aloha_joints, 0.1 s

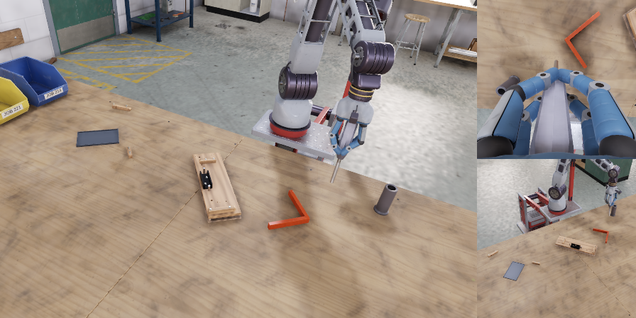R joints -34 7 112 -3 57 120, 703 245 244, 9 0 -100, 9 -100 0, 0, tips 21 -2 144, 18 7 145, -18 4 145, -18 -5 144. Torso joints 305. Base. Camera 1562 265 764, -75 -28 -59, -42 91 9
[-0.585, 0.125, 1.949, -0.054, 0.988, 2.091, 0.00, 0.021, -0.002, 0.144, 0.018, 0.007, 0.145, -0.018, 0.004, 0.145, -0.018, -0.005, 0.144, 0.305, 0.000, 0.000, 0.000]

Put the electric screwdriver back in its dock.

[-0.665, 0.143, 1.920, -0.026, 1.028, 2.061, 0.00, 0.018, 0.020, 0.130, 0.018, -0.028, 0.120, -0.018, -0.031, 0.119, -0.018, 0.027, 0.121, 0.305, 0.000, 0.000, 0.000]
